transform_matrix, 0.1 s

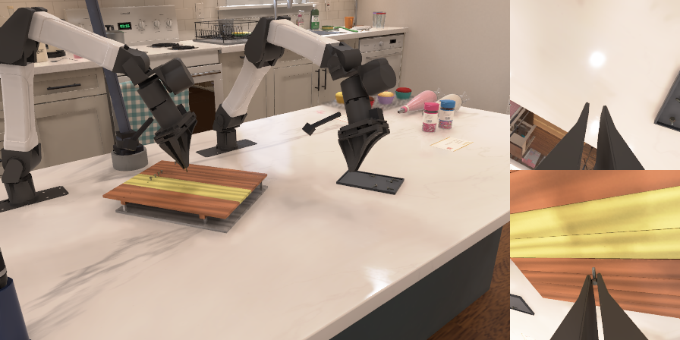R 308 16 849, 23 39 -89, -84 -38 -38, 6. L 562 317 838, 48 -17 -86, -18 94 -29, 12. Camera 1176 -420 1209, -75 55 -37, 60 80 -3
right matrix: 0.491 -0.841 0.227 0.308 -0.838 -0.384 0.389 0.016 -0.240 -0.381 -0.893 0.849; gripper: 0.006
left matrix: -0.861 -0.182 0.475 0.562 -0.294 0.940 -0.173 0.317 -0.415 -0.289 -0.863 0.838; gripper: 0.012

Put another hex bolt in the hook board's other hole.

right matrix: 0.426 -0.901 0.081 0.278 -0.871 -0.384 0.306 -0.016 -0.244 -0.201 -0.949 0.841; gripper: 0.000
left matrix: -0.822 -0.262 0.506 0.578 -0.318 0.948 -0.026 0.354 -0.473 -0.182 -0.862 0.822
